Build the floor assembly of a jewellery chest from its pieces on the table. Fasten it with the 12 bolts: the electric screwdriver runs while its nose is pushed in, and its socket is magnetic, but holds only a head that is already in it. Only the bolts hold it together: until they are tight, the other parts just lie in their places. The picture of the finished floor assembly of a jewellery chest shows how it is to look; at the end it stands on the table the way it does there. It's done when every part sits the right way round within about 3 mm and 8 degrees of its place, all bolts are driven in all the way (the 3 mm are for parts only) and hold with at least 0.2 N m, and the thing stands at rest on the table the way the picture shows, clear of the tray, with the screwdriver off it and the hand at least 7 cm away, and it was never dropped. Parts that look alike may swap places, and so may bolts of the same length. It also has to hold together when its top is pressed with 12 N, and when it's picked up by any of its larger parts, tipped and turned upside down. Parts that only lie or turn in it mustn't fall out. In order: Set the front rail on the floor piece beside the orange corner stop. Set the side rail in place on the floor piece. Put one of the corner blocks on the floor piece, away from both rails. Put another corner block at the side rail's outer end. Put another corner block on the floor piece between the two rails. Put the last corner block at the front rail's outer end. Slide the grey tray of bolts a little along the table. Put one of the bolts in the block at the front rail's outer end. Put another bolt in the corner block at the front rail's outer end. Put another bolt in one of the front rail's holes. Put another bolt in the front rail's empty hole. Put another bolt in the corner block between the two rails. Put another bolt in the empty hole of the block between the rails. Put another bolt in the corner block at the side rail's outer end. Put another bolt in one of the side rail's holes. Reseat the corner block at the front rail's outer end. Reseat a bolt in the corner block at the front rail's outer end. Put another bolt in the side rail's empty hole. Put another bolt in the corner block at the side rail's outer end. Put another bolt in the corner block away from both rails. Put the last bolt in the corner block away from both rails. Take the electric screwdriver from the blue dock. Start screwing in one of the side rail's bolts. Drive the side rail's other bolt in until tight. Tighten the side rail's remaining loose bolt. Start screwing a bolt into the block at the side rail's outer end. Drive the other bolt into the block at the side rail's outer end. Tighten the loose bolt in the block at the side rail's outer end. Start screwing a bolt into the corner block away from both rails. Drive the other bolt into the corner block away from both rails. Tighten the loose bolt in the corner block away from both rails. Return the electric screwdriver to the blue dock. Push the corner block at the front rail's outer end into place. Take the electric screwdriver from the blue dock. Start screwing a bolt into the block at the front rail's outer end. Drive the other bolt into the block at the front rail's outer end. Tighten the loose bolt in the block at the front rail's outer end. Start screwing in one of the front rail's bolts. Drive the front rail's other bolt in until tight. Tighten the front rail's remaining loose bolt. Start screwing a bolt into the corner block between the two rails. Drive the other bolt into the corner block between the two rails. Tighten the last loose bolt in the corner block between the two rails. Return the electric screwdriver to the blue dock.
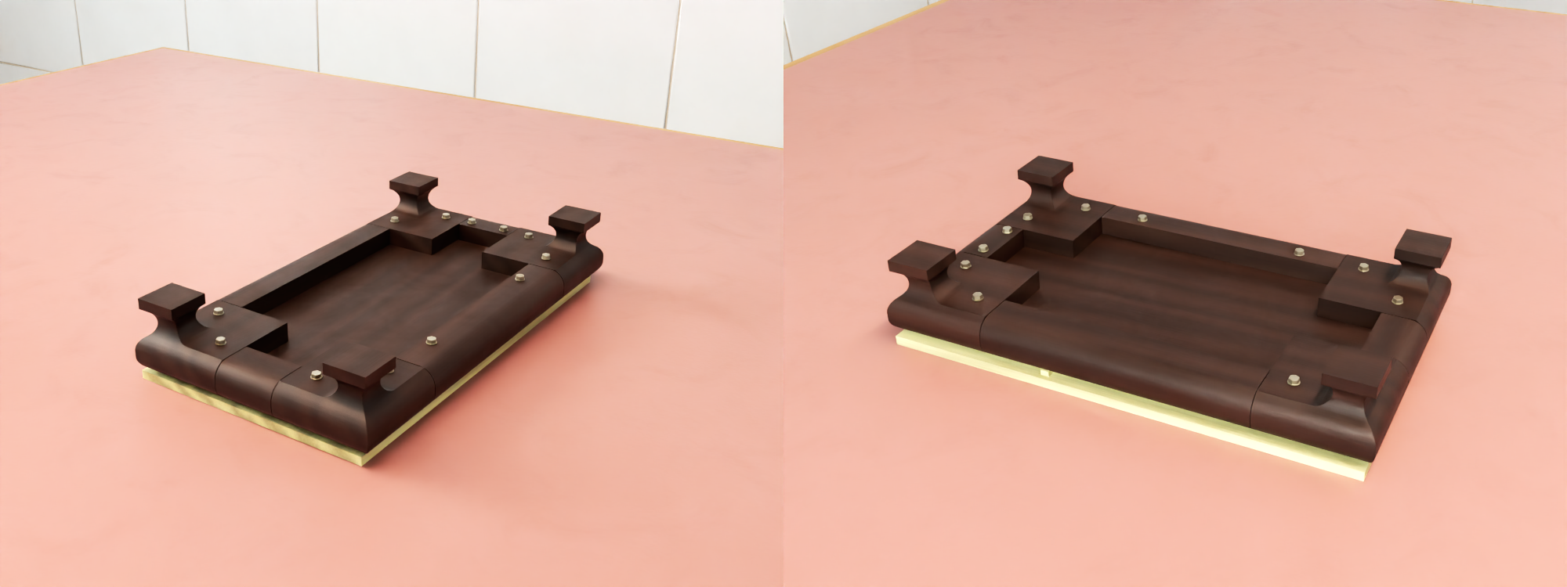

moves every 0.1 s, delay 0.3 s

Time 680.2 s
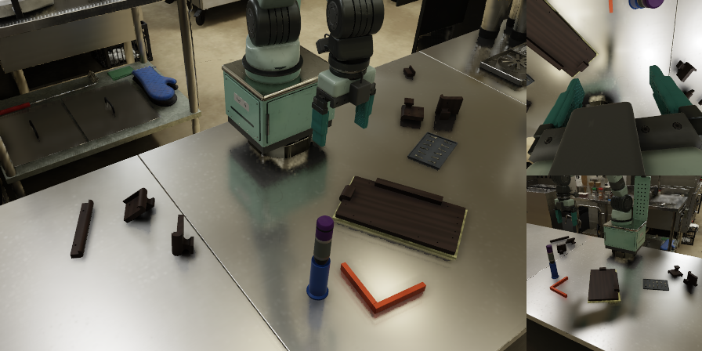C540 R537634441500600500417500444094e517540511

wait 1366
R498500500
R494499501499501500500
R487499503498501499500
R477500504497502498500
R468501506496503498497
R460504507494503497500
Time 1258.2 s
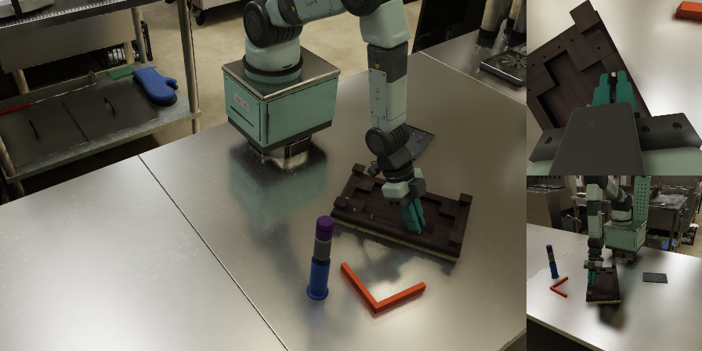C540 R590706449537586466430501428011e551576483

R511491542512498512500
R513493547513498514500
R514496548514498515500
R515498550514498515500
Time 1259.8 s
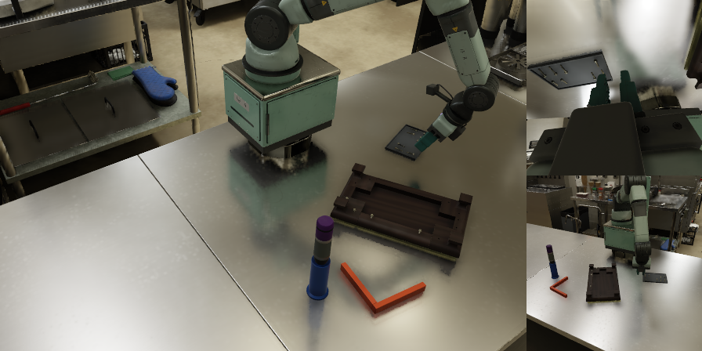C540 R610702528457584533440500420017e587588521

R510511538509498513500
R508512532508498511500
R506511521506499507500
R504508513503500504500
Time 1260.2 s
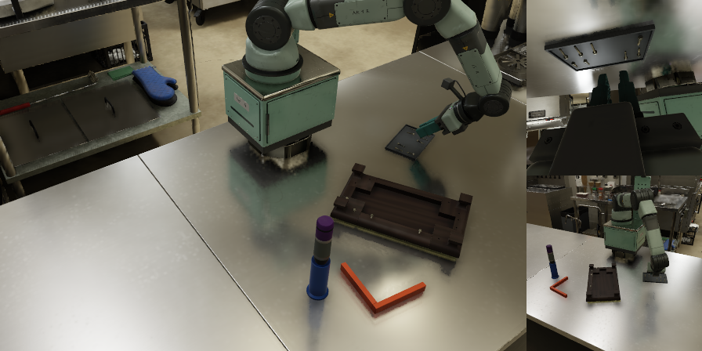C540 R615705545440568542442500418016e594608527

R502505506
hold
hold
hold
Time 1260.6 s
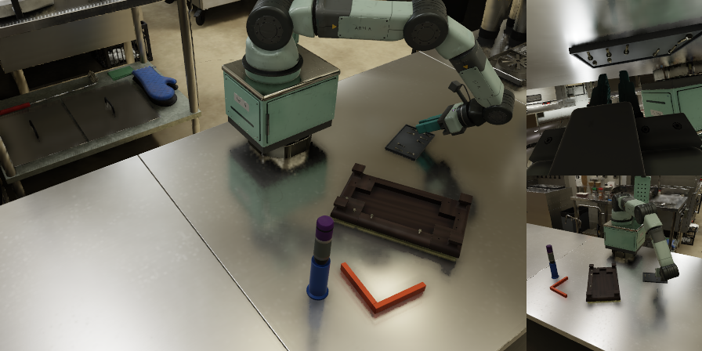C540 R617709553433559545444500417016e596619530

hold
R500500500
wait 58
R500500500500500500503
R499502501
R497505502500501500496
R495507504501502500500
R494509505500502500500
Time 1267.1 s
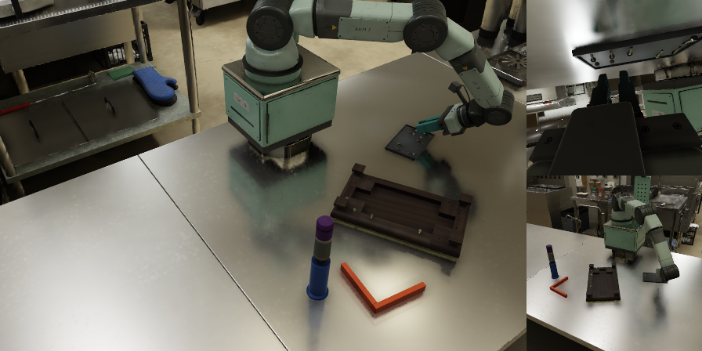C540 R617710553434559545443500418019e596619530

R494509505500502500500
R495507504
R496505502500500500500
R498503501
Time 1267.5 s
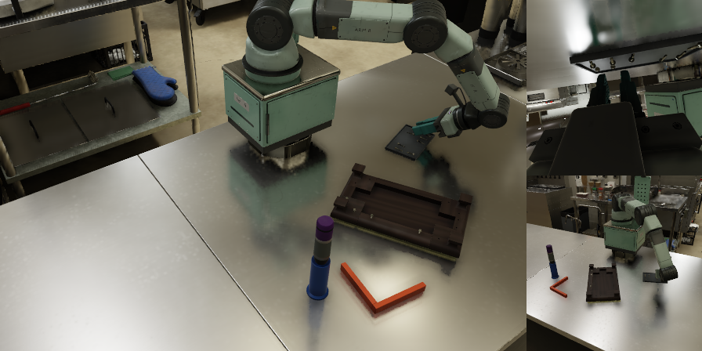C540 R614713555435559548441500419019e596620530

R499502500
hold
R500500500500500500488
hold
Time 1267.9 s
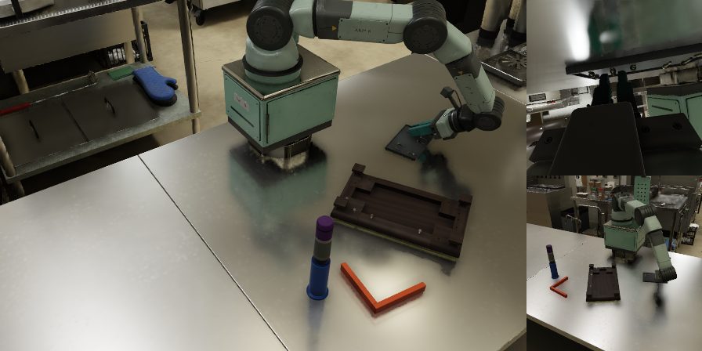C540 R613715556435559548441500419012e596620530

hold
hold
hold
hold
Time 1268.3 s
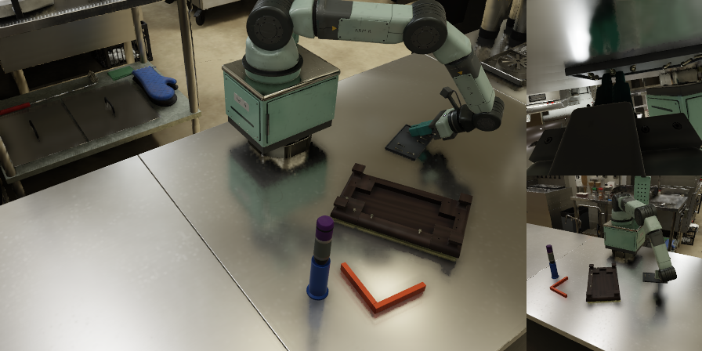C540 R613715556435559548441500419006e596620530

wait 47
R500499500
R500496500
R499492497499500499500
R498487490498500497500
R498483480496500494500e495467496
R497483470493501491500
R496483461490501488500
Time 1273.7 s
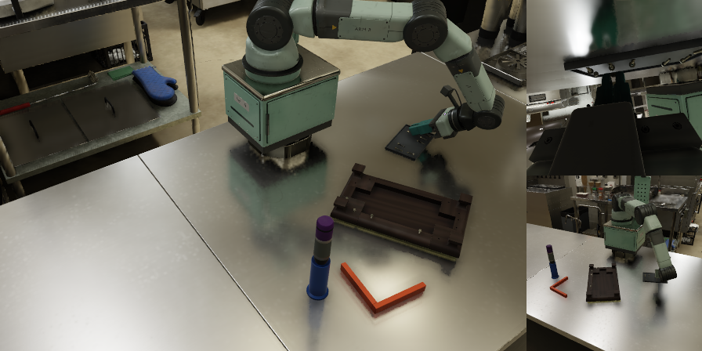C540 R612711554436561547441500419006e596615529

R494486454489501486500
R494490452489501486500
R494492450488500486500
R494493449488500485500
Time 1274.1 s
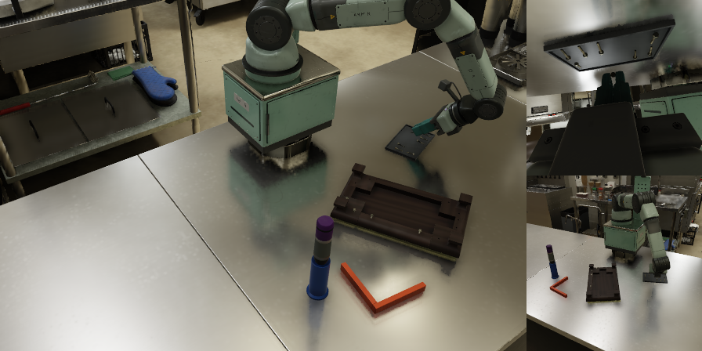C540 R611704538449577539440501420006e591596525

R493495449488501485500
R493496450488501485500
R493496450487501485500
R493496448487501485500
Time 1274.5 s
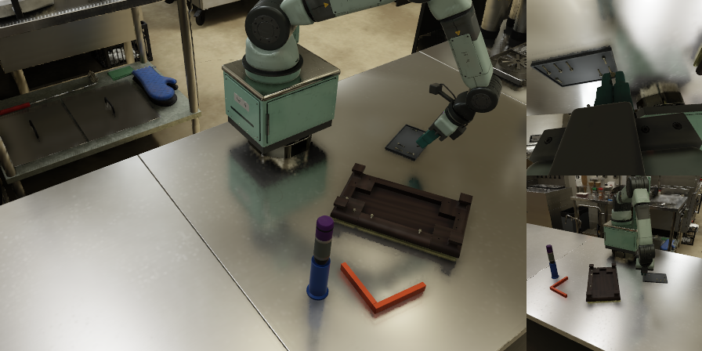C540 R608702516469592525439501421006e583582519

R493497449487501485500
R493498449487501485500
R493499449488501485500
R494500448487501485500
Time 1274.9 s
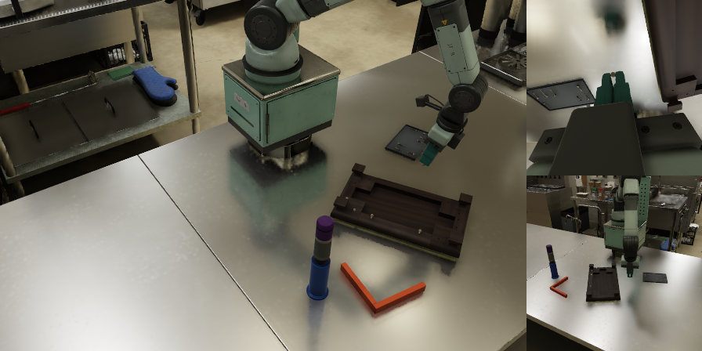C540 R606700496488599510438500422006e575573513

R494501450487501485500
R494501449487501485500
R494502449487501485500
R494504452488501486500
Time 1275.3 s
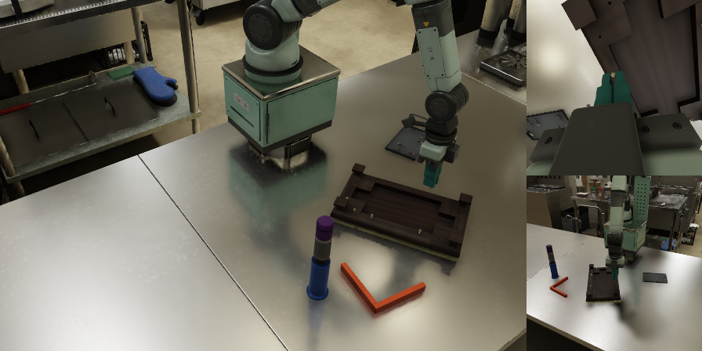C540 R603700471514598488437500423006e566570502

R495506460490501488500
R496507468492501491500
R497506480495500494500
R498504490498500496500
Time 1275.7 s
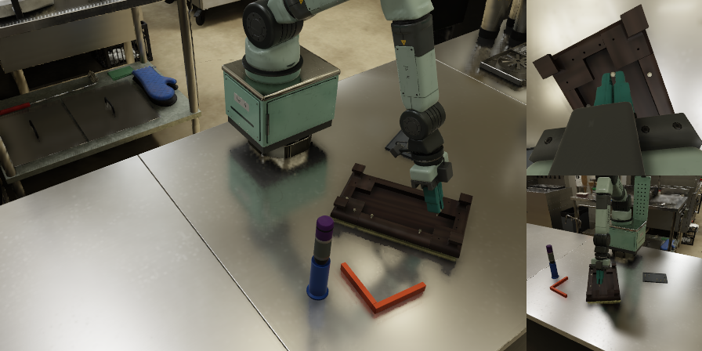C540 R601701452531591473436500424006e556574488

R499502496
hold
hold
hold
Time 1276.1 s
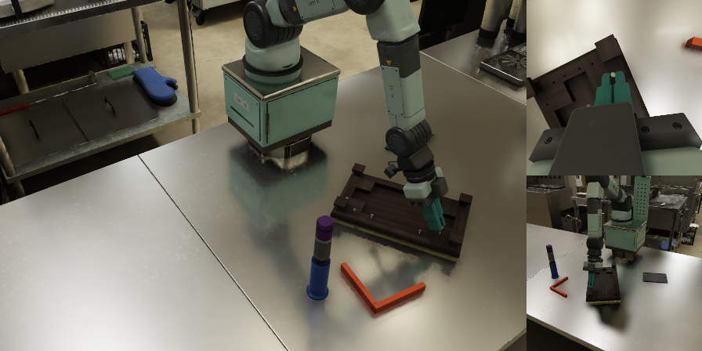C540 R600703444539586467435500424006e552578482

R500500500
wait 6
R500500500499500500500
hold
hold
hold
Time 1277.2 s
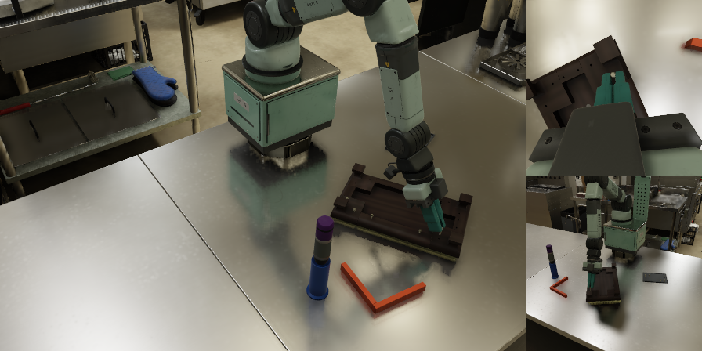C540 R600703444539586467435500424006e552578482

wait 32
R500501500
R500502500
R500503500
R500504500
R500504500500501500500
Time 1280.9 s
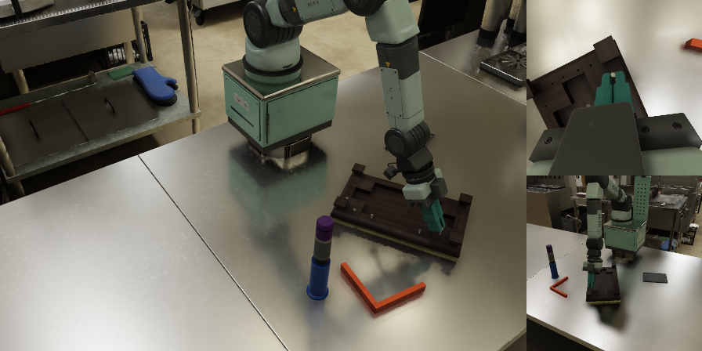C540 R600704444539586467435500424006e552578482

R500504500500502500500
R500503500500502500500
R501502500500502500500
R501502500500503500500
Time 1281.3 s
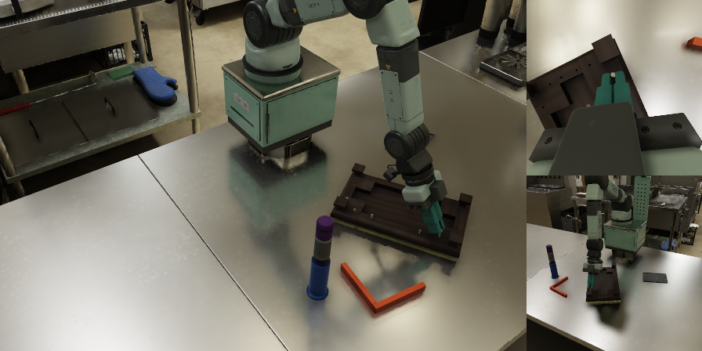C540 R600706444538586466434500425006e553579482

hold
R500501500500502500500
R500501500
R500501500500501500500
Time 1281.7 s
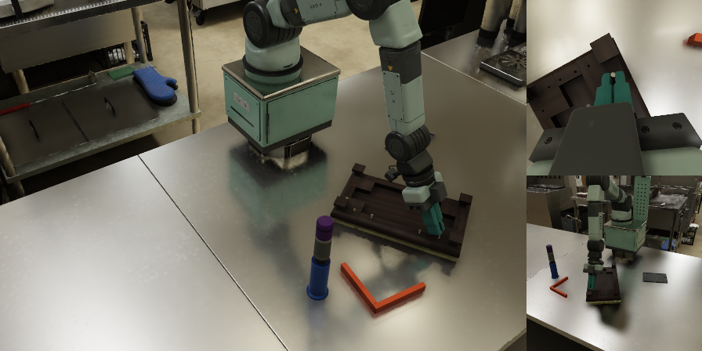C540 R600706444537586465432500427006e555580483

hold
hold
hold
hold
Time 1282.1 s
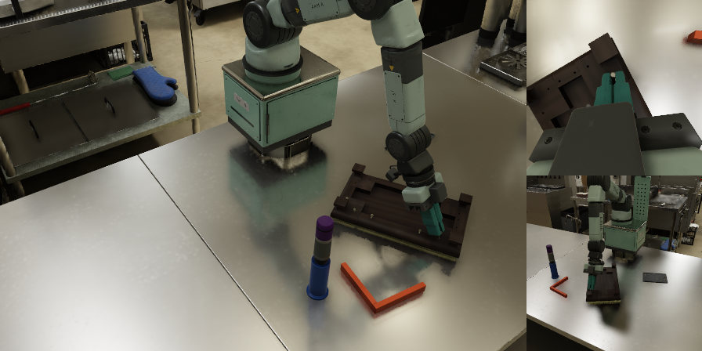C540 R600707444537586464430500428006e556580483

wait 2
R500501501
R500502501
R500502501
R500502501
R500502500
hold
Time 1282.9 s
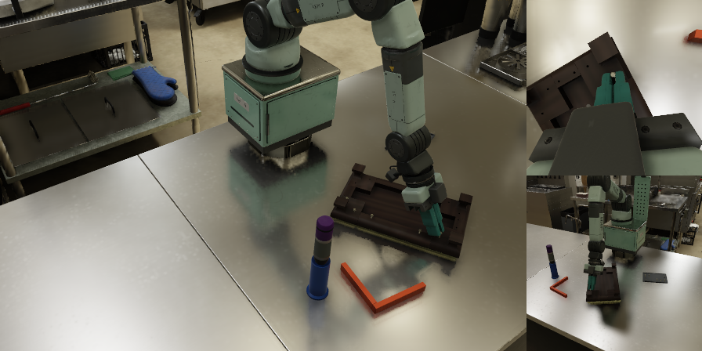C540 R600707444537586464430500428006e556581483

hold
R500500500500500500515
R500500500500500500505
hold
hold
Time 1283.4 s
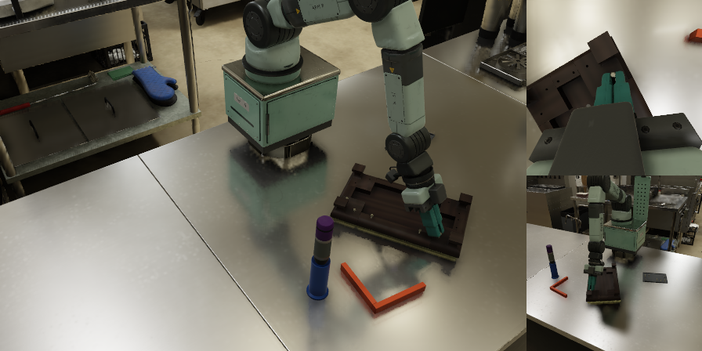C540 R600708444537586464430500428006e556581483

R500500500
hold
hold
hold
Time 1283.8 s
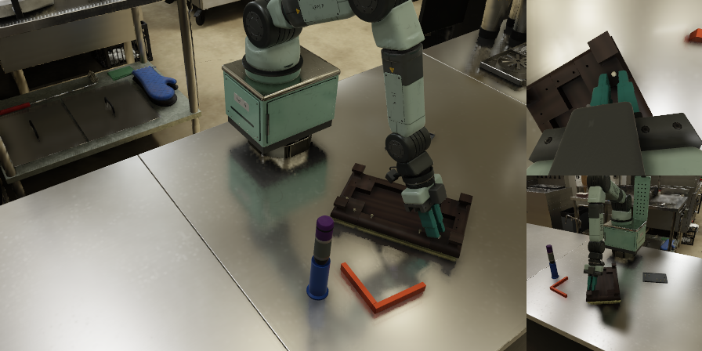C540 R600708444537586464430500428011e556581483

hold
hold
hold
hold
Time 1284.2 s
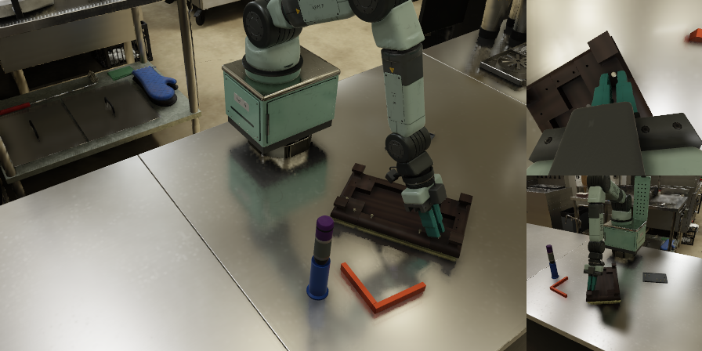C540 R600708444537586464430500428011e556581483

hold
hold
hold
hold
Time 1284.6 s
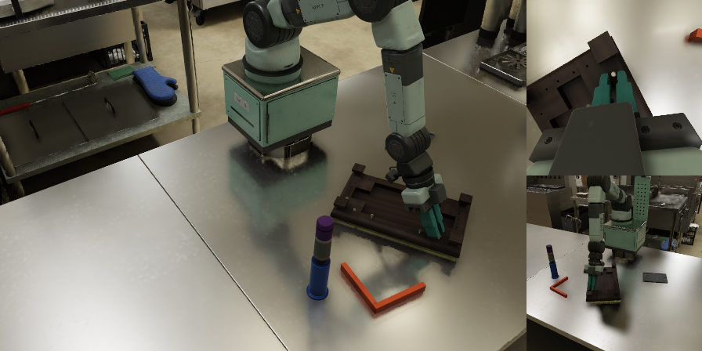C540 R600708444537586464430500428011e556581483

hold
hold
hold
hold
